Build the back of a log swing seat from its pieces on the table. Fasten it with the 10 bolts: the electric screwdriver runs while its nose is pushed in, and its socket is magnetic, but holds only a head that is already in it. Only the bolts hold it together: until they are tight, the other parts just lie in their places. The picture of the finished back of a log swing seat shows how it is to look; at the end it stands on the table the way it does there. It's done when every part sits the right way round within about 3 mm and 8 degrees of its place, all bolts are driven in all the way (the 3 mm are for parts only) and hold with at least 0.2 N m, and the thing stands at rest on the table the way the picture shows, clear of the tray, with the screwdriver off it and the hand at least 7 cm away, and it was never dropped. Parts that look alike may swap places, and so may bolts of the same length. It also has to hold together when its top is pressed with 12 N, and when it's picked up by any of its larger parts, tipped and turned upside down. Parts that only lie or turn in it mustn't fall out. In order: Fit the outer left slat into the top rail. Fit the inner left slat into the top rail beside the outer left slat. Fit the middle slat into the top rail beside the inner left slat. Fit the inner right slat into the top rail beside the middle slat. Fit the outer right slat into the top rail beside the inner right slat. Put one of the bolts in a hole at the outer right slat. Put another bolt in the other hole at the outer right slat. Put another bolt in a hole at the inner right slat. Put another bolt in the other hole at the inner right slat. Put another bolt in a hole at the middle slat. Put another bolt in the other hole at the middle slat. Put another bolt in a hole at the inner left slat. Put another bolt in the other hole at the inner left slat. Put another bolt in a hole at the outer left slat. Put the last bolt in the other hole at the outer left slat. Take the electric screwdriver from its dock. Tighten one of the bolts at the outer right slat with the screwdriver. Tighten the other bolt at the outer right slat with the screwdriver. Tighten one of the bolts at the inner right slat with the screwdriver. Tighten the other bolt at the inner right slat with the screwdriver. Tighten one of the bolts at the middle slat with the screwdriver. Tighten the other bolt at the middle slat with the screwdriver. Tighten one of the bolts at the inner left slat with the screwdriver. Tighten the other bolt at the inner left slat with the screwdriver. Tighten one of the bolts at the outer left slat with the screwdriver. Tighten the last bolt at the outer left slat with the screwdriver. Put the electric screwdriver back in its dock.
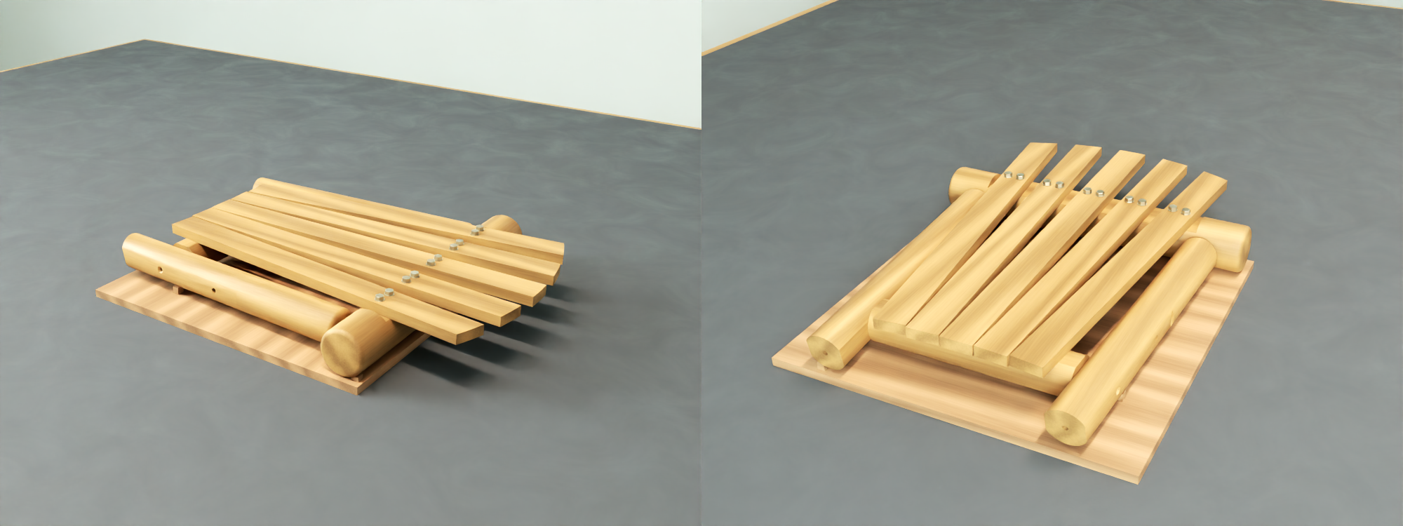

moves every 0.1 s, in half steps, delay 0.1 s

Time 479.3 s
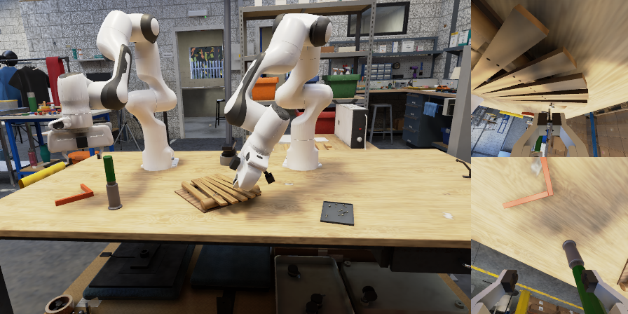C516 R366572500500600499588500547080e395452591 L496594487449585515499517401006e563466545

L467496506484544512500
L472496508489536509500
L482498505492524506500
L489498503494516504500
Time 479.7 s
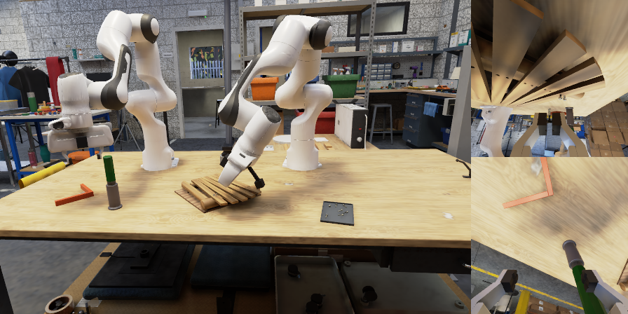C516 R366572500500600499588500548080e395452591 L489594489449583523464504407006e563469543

L495500503497508503500
hold
hold
hold
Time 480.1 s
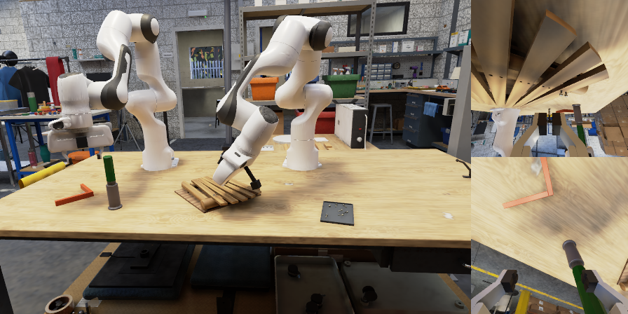C516 R366572500500600499588500547080e395452591 L487593489449582524457500409006e563469542

hold
hold
L500500500500502500500
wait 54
L500502500
L500506500
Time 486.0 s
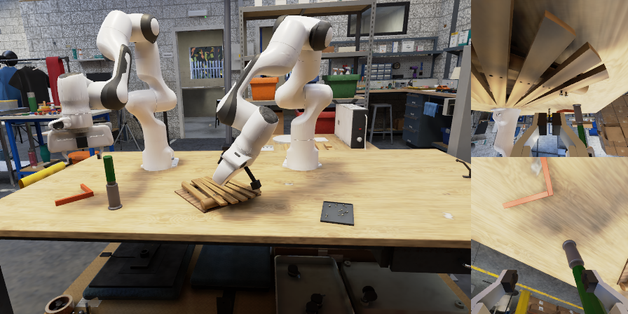C516 R366572500500600499588500547080e395452591 L487593489449582525457500410006e563469542

L499514502
L499522502
L500526500
L500524500
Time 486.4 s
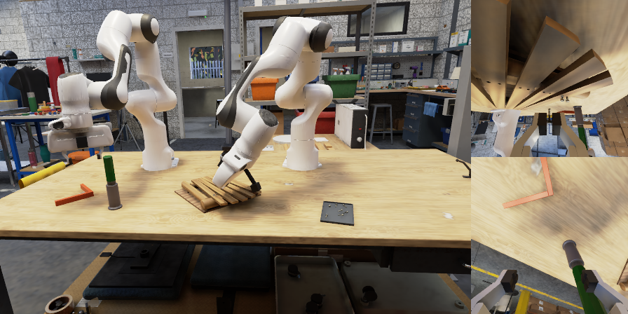C516 R366572500500600499588500547080e395452591 L487596489449582525457500410006e563471540

L500518500
L500512500
L500508500
L500504500
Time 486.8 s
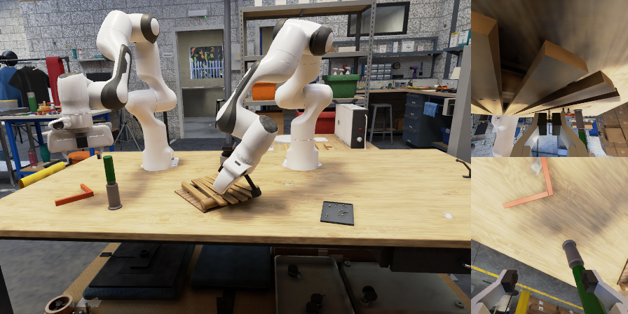C516 R366572500500600499588500548080e395452591 L487600489449582525457500410006e562473538

hold
L498502499
hold
L498502499
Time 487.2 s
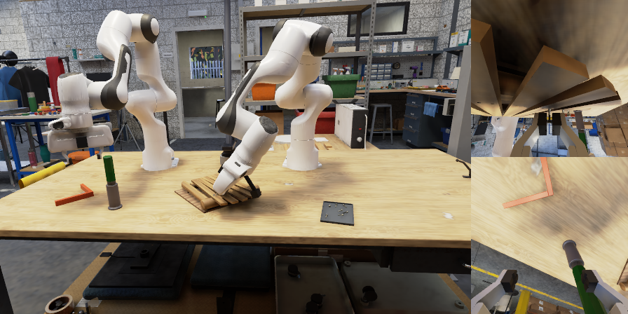C516 R366572500500600499588500547080e395452591 L487601489449582525457500410006e562474537

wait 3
L502500501
hold
L499500502
hold
L500502500
hold
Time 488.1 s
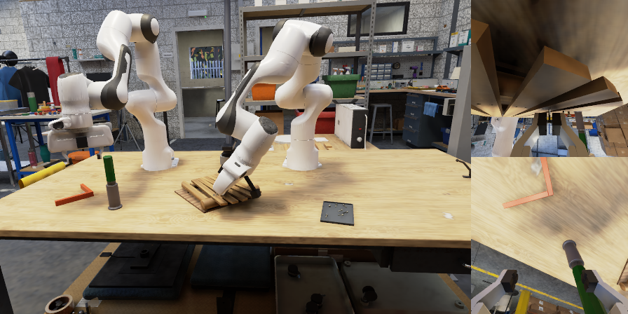C516 R366572500500600499588500547080e395452591 L487601489449582525457500410006e562474537

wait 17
L500500500500500500514
L500500500500500500506
hold
hold
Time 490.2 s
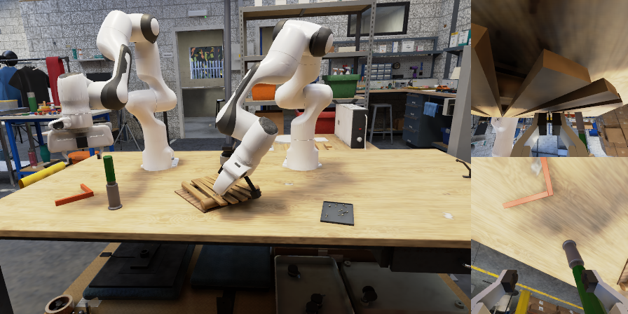C516 R366572500500600499588500547080e395452591 L487602489449582525457500410009e562474537

hold
hold
hold
hold
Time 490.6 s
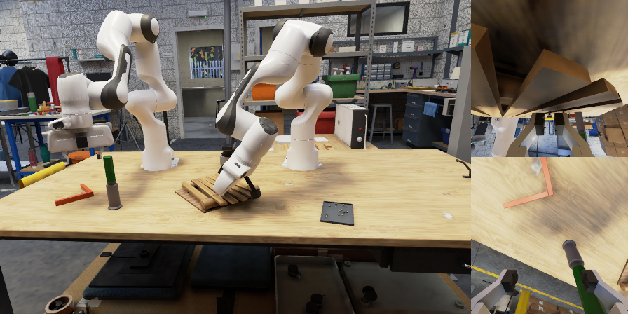C516 R366572500500600499588500547080e395452591 L487602489449582525457500410012e562474537

hold
hold
hold
hold
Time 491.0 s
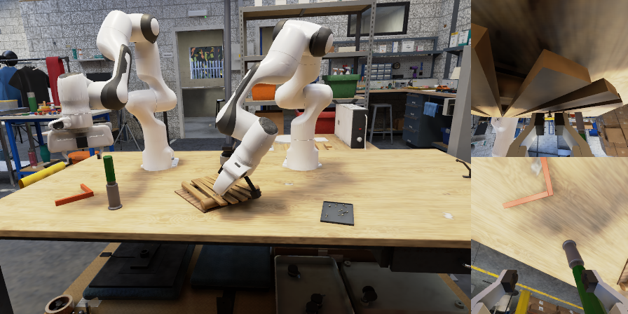C516 R366572500500600499588500547080e395452591 L487602489449582525457500410012e562474537

hold
hold
hold
hold
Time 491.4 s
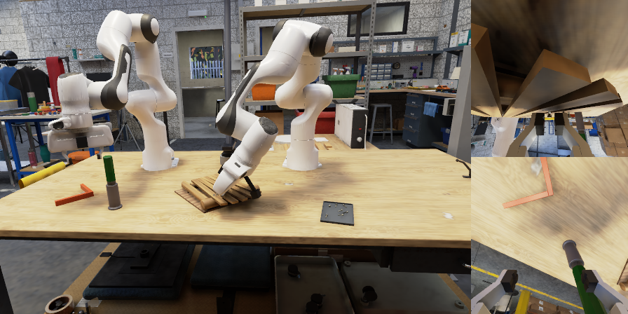C516 R366572500500600499588500547080e395452591 L487602489449582525457500410012e562474537

hold
hold
hold
hold
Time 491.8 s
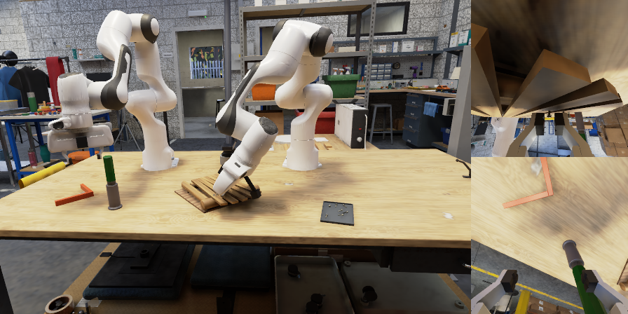C516 R366572500500600499588500547080e395452591 L487602489449582525457500410012e562474537

L500498500
L500494500
L503488499501498498500
L509484497504496495500
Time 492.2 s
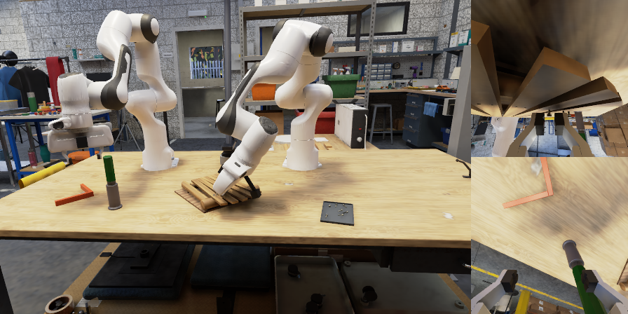C516 R366572500500600499588500547080e395452591 L487601489449582525457500410012e562474537

L521482494509492492500
L535482495515486486500
L552484494519482479500
L567492494524476472500
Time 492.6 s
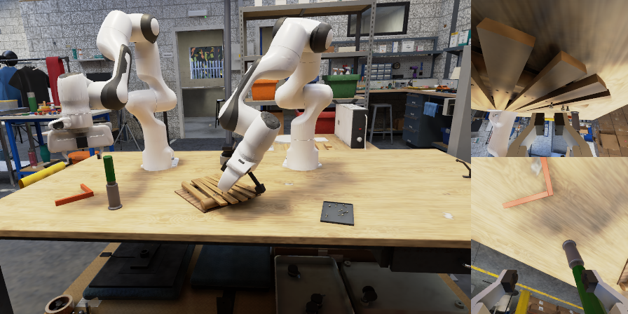C516 R366572500500600499588500547080e395452591 L491597488452584527463509408012e562470541

L578500492528470467500
L582504493531468464500
L587506490529466461500
L589508491528466459500
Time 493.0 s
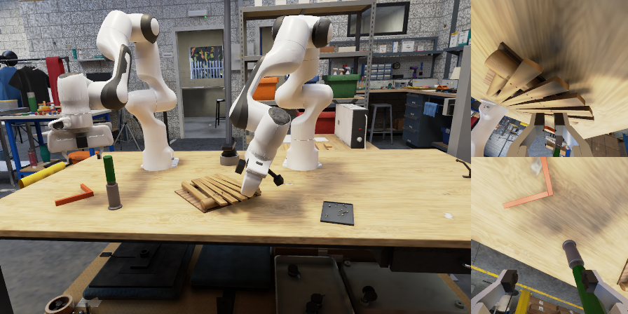C516 R366572500500600499588500547080e394452591 L507597487466587535488533406012e563468543

L590506489524468457500
L592508490522468457500
L592506490523466455500
L592508490521466454500
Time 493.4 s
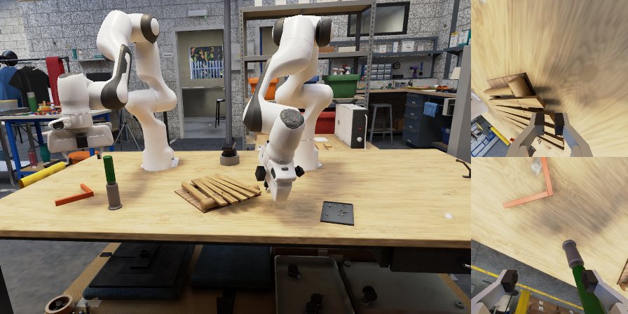C516 R366572500500600499588500548080e395452591 L527598485482587545524548416012e564469542

L590508489519468454500
L590510487518470451500
L590510487514470450500
L588512489512470449500
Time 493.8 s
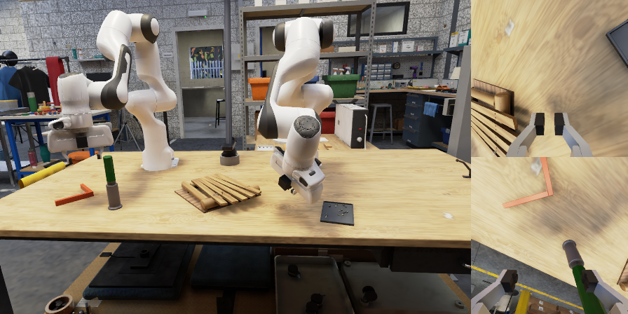C516 R366572500500600499588500547080e394452591 L547599482499583556561545434012e564472538

L585516490512472449500e483534474
L581518491510474451500
L573516490509476454500
L563514493506480462500
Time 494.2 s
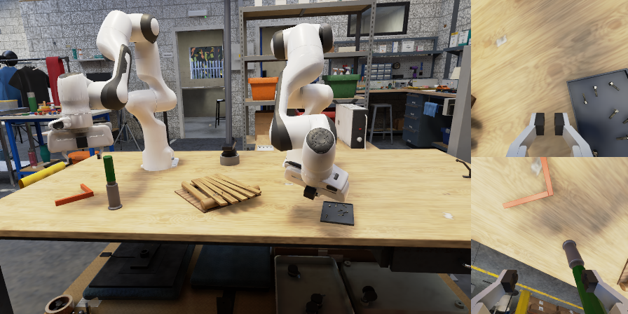C516 R366572500500600499588500547080e394452591 L565602480515576564586522454012e561479533

R500500500 L547512496504486470500
L532510498503492478500
L519508500502496488500
hold
